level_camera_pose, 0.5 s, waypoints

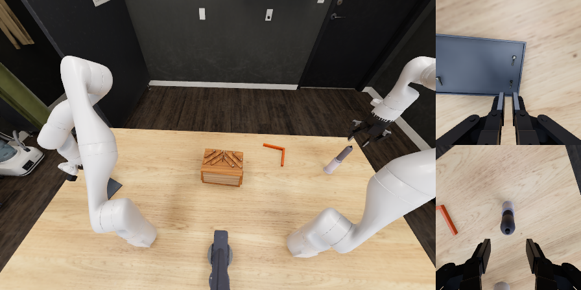R 626 552 488, -1 100 0, 84 0 -55, 50. L -628 762 440, -4 100 6, -92 -6 38, 10. Camera 1581, 0 77 64, 100 0 0
R656638372499600500584500445050 L343691360496600506408494538010

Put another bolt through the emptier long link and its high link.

L340696357486599507411485542010
